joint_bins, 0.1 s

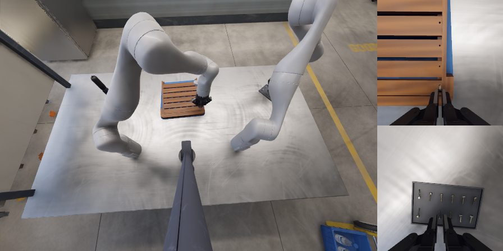R joints -15 46 41 102 -40 48 27, 423 -632 48, 0 0 -100, -75 -67 -1, 10. L joints 67 43 12 92 -11 47 -53, 321 -111 71, 0 0 -100, 5 -100 0, 5. Camera -104 -3 800, 36 -2 -93, -6 -100 0

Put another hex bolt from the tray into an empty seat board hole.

126 131 127 126 127 129 128 30 128 129 128 128 128 127 128 0
